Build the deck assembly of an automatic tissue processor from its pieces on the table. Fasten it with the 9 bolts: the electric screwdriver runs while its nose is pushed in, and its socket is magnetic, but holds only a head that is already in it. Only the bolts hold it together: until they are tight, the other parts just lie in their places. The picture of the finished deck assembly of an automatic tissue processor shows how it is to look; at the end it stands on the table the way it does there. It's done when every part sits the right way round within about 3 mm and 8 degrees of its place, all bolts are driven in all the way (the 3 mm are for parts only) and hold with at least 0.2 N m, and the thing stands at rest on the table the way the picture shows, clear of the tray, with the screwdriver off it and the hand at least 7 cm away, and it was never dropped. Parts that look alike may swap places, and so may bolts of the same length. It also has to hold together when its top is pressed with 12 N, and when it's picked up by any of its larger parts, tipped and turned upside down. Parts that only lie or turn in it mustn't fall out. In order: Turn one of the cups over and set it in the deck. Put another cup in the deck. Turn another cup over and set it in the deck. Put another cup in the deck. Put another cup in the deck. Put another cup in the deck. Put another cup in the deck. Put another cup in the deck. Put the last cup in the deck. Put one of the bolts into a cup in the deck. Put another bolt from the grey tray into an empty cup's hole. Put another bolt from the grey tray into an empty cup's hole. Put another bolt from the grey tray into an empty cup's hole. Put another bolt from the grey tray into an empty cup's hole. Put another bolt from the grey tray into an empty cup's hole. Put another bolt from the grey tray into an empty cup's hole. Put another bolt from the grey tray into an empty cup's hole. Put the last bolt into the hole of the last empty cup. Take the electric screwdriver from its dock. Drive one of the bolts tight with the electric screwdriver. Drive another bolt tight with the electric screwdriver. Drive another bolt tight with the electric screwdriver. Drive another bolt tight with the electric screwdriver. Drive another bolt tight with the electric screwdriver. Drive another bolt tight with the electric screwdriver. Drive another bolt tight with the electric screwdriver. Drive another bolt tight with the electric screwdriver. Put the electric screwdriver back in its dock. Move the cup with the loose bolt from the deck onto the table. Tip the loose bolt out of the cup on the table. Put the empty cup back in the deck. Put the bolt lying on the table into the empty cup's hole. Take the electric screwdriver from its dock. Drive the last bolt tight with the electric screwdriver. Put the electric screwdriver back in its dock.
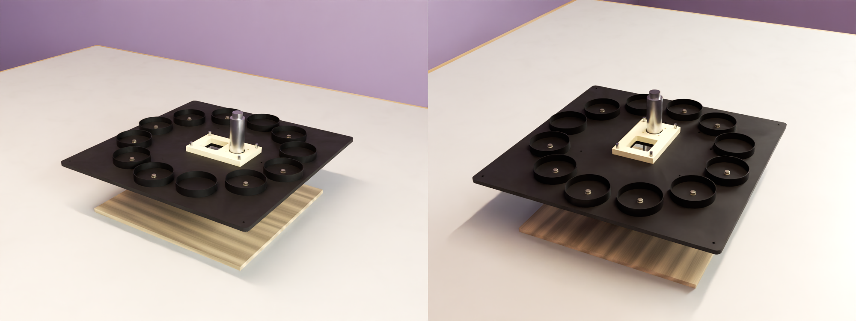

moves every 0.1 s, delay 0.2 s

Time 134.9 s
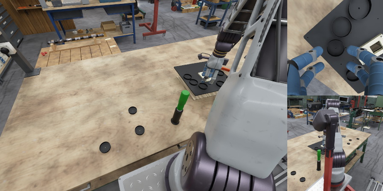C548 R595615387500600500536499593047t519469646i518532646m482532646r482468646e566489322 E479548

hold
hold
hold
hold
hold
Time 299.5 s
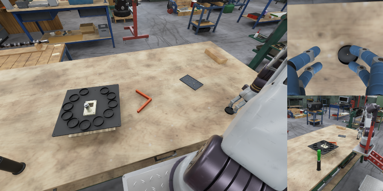C548 R638643353500600500403500475057t519464646i518537647m482536646r482464646e598504315 E484548

R497501500
R496502500
R495502500
R495502499
R495502499
R495502500
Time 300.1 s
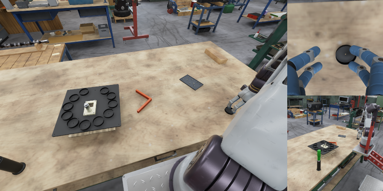C548 R636644353500600500403500475057t519464646i518537647m482536646r482464646e598504315 E484548

R495502500
R495502500
R495502500
R494502500
R494502500
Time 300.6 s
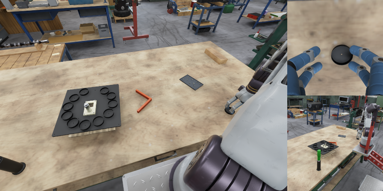C548 R634645353500600500403500475057t519464646i518537647m482536646r482464646e597504316 E484548

R495502500
R495502500
R495502500
R496503500
R497504500
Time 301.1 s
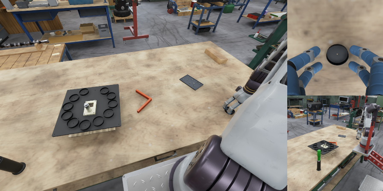C548 R631646353500600500403500475057t519464646i518537647m482536646r482464646e596504317 E484548

R498505500
R499505500
R500505500
R500504500
R500503500
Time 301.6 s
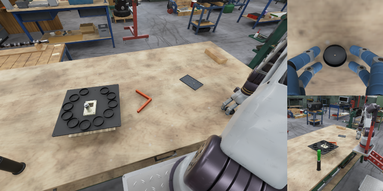C548 R630649353500600500403500475057t519464646i518537647m482536646r482464646e596505318 E484548

hold
R500501500
R500502500
hold
R500500500
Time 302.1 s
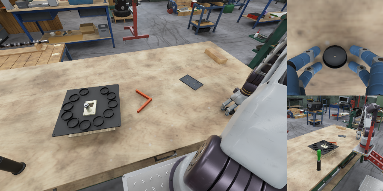C548 R630650353500600500403500475057t519464646i518537647m482536646r482464646e596506318 E484548

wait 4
Ri500499500m500500501r500500501
Rt500504501i500496500m500496501r500504501
Rt500507500i500492499m500492500r500508500
R500499500t500510501i500489500m500489500r500511500
Rt500511500i500488500m500488500r500511500
R500500500t500501500i500498500m500497500r500502500
Rt500504498i500494498m500493498r500507498
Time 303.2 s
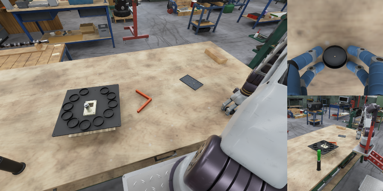C548 R630650353500600500403500475045t519470647i518530646m482530647r482470647e596506318 E484548

Rt500507497i500489496m500488496r500511496
Rt500509497i500487496m500487496r500514496
hold
Ri500489497
Rr500512497
hold
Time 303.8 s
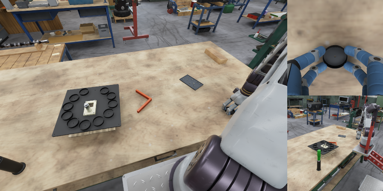C548 R630650353500600500403500475036t519474646i518526646m482525646r482474646e596506318 E484548

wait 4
Rt499507499
hold
R499495500
R498488500t500507498
R492481500500498500500
R484477501500497500500
R477473503500496500500
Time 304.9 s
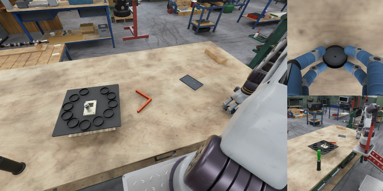C548 R629646353500600500403500475036t519474646i518526646m482525646r482474646e595504317 E484548

R473470503500495500500
R468470503500493500500
R461472503500492500500
R456477504500492501500
R453483505499492501500
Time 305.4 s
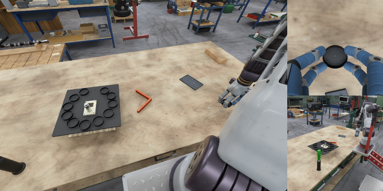C548 R615632355501600501406501465036t519474646i518526646m482525646r482474646e583492313 E484548

R451488506499491501500
R449490507500490500500
R450492507500490500500
R450494506500491501500
R450495506500491501500
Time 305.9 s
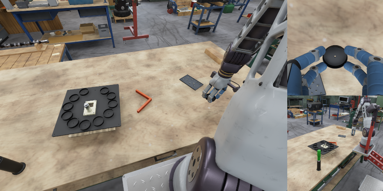C548 R589624358501600500413501450035t519474646i518526646m482525646r482474646e566483310 E484548

R450495507500491501500
R450496507500490501500
R449497507500490501500
R448498506500491500500
R449499506500491500500
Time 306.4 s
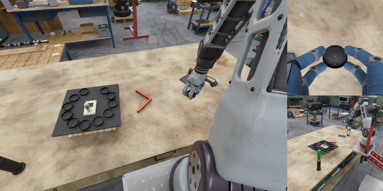C548 R562621362500600500424500436035t519474646i518526646m482525646r482474646e552480310 E484548

R449499505500490501500
R449499506500490501500
R449498506500491501500
R448499505500491501500
R449499505500490501500
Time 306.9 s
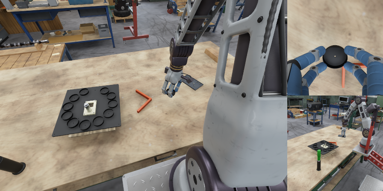C548 R535620366501600500436500423035t519474646i518526646m482525646r482475646e538480311 E484548

R449499505500490501500
R450499505500491501500
R449500505500491501500
R450500506500491500500
R450499506500491500500
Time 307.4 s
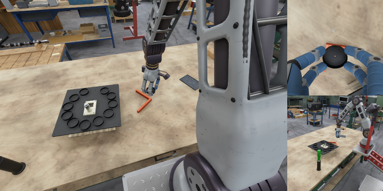C548 R507620369500600500450500413035t519474646i518526646m482525646r482475646e525482313 E484548

R450500507500490501500
R450501506500490501500
R450503506500490501500
R451503506500491501500
R450503506500491500500
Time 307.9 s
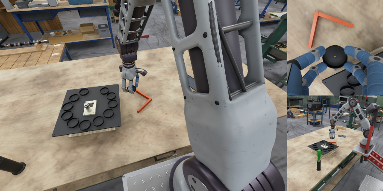C548 R480620372500600500466500406035t519474646i518526646m482525646r482475646e511487315 E484548

R449501505500491500500
R448501505500490501500
R449501505500490501500
R448502505500491501500
R449503506500491500500
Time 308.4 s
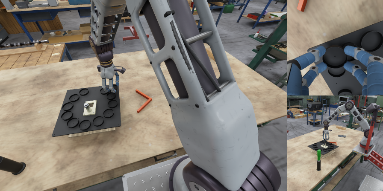C548 R453621376500600500484500401035t519474646i518526646m482525646r482475646e497495318 E484548

R450505506501491500500i500490498
R451506505501491501500
R458505504500492501500
R469504503500494501500
R481502502500496501500
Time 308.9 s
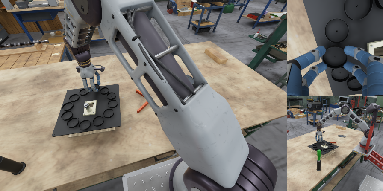C548 R427623379500600500500500400035t519474646i518526646m482525646r482475646e482508321 E484548

R492501501
hold
hold
hold
hold
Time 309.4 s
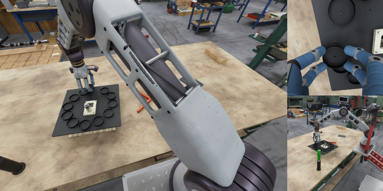C548 R420624380499600500505500400035t519474646i518526646m482525646r482475646e477513322 E484548

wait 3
R502501500i500489497
R504501501
R505501501
R505501501
R505501500
R505501500
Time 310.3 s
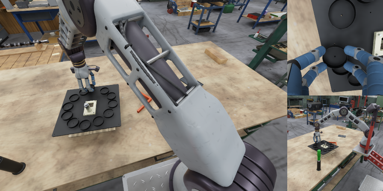C548 R421624380499600500505500400035t519474646i518526646m482525646r482475646e478513322 E484548

R505501500
R505501501
R505501501
R505501501
R505502500
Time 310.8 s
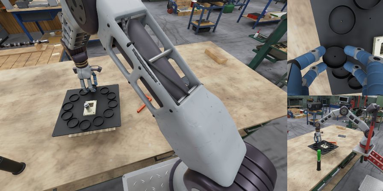C548 R424625380499600500505500400035t519474646i518526646m482525646r482475646e479512322 E484548

R505503500
R504504500
R502505501
R501505500
R500505500
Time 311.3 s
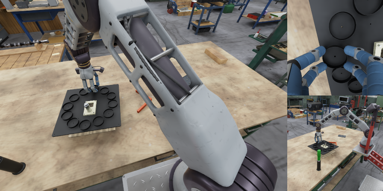C548 R427626380499600500505500400035t519474646i518526646m482525646r482475646e480511322 E484548

R500503500
R500503500
hold
R500502500
hold
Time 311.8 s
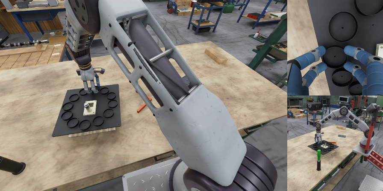C548 R427628380499600500505500400035t519474646i518526646m482525646r482475646e480512323 E484548

R500502501
R500500500
hold
Rt500507498i500489497m500489497r500512497
hold
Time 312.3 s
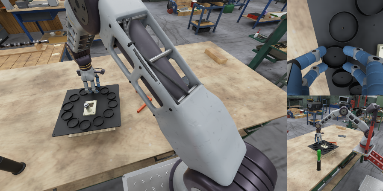C548 R427629380499600500505500400030t519477645i518523645m482522646r482477646e480512323 E484548

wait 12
Rt500504499i500493498m500493498r500507498
Rt500501500i500499500m500499500r500501500
Rt500499500i500501500m500501500r500499500
hold
Rt500499500i500501500m500501500r500498500
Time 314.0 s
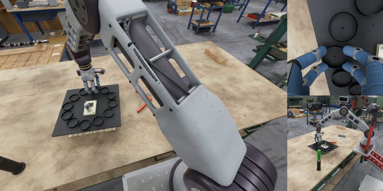C548 R427629380499600500505500400030t519477646i518523646m482522646r482477646e480512323 E484548

Rt500499500i500501500m500501500
Rt500496500i500505500m500505500r500495500
Rt500493500i500507500m500509500r500493500
Rm500507500
Rt499496501i500504501
hold
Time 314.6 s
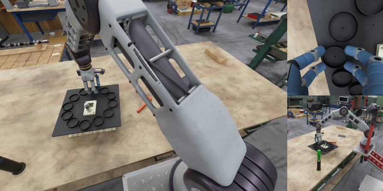C548 R427629380499600500505500400040t519472646i518528646m482527646r482472646e480512323 E484548

hold
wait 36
R500497500
R500489500
R506483501500503499500t500497500i500503500m500504500r500496500
R517483504500507498500t500496500i500504500
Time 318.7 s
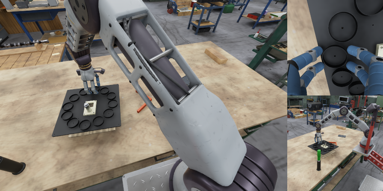C548 R427628380499600500505500400048t518468647i518532647m482532646r482468646e480512323 E484548

R530487507500510498500t500497500i500503500
R541492510500510498500t500495500i500505500m500505500r500495500
R548496513500509498500t500498500i500503500m500503500r500497500
R549498513499508498500t500495500i500506500m500506500r500495500
R548498512499508498500t500498500i500502500m500502500r500498500
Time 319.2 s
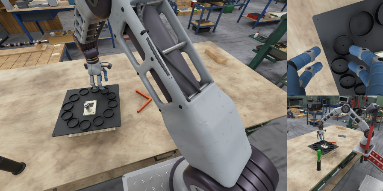C548 R441621384502600500491500400057t518463647i518536647m482536646r482463646e487505322 E484548

R547499512500508498500t500495500i500505500m500505500r500495500
R548499512500507498500t500498500i500502500m500502500r500498500
R549499511500507498500t500495500i500505500m500505500r500495500
R549499511500508498500t500498500i500502500m500502500r500498500
R547499512500508498500t500495500i500505500m500505500r500495500
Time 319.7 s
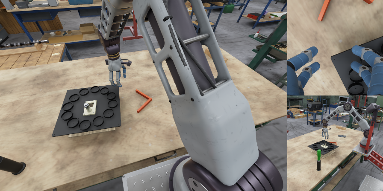C548 R467620390505600498477500403067t518458647i518541647m482541646r482459646e500500326 E484548

R547500512499507498500t500498500i500502500m500502500r500498500
R548500512499507498500t500495500i500505500m500505500r500495500
R549501512499507498500t500498500i500502500m500502500r500498500
R549502512500507498500t500496500i500505500m500505500r500495500
R549502513500507498500t500499500i500502500m500502500r500498500
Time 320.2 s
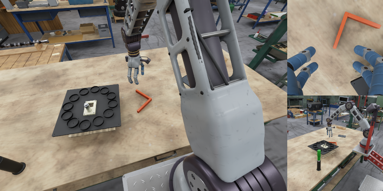C548 R493620395507600497464499407077t518453647i518546647m482546646r482454646e512497329 E484548

R549500513499507498500t500496500i500505500m500505500r500495500
R549500513499507498500t500498500i500502500m500502500r500498500
R550500513499508498500t500495500i500505500m500505500r500495500
R550502513500508498500t500499500i500501500m500501500r500499500
R550502513500507498500t500496500i500504500m500504500r500496500
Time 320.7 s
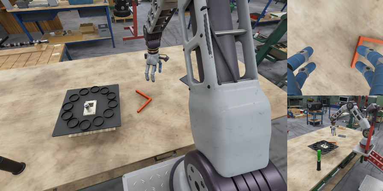C548 R520620402509599494452499413086t518449647i518551647m482551646r482449646e525498333 E484548

R549502512499507498500t500499500i500501500m500501500r500499500
R548502512499507498500t500496500i500504500m500504500r500495500
R547502513499508498500t500499500i500501500m500501500r500499500
R548501513499508498500t500496500i500505500m500505500r500495500
R549501514499507498500t500499500i500502500m500502500r500499500
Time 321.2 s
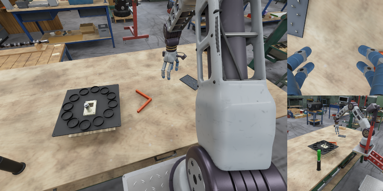C548 R546621408511599491440500420094t518445647i518555647m482555646r482445647e538502338 E484548

R550502514499507499500t500496500i500505500m500505500r500495500
R549503515499508499500t500499500i500501500m500501500r500499500
R548503515499508498500t500496500i500504500m500504500r500496500
R546506514499508498500t500499500i500501500m500501500r500499500
R543513511499509498500t500495500i500505500m500505500r500495500
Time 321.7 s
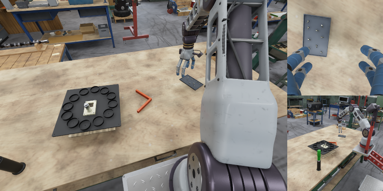C548 R573622415511598487429499430101t518441647i518559647m482559646r482441647e551509343 E484548

R533520508499509498500t500493500i500507500m500507500r500493500
R516523504499507498500t500490500i500510500m500510500r500490500
R504519501500504499500t500491500i500511499m500511500r500489500
R500510500t500493500
R500503500i500504500
